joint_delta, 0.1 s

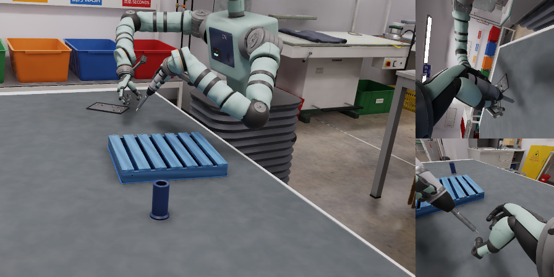R joints 90 49 -90 102 94 -27 62, 482 29 88, -40 49 -77, 85 52 -11, 28, tips 13 11 91, 13 67 91, 5 37 62. L joints 36 47 -15 125 115 -77 -39, 429 92 171, 37 -43 -82, 32 89 -33, 25, tips 13 -18 104, 21 -56 105, 5 -56 106. Torso joints 184. Base. Camera 1025 1567 567, -46 -82 -35, -88 46 9

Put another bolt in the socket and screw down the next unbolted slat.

R477468535545262492779501t500500500i500500500m499500500 L494571517530505507603485t501475492i498513496m500512496 B500500500
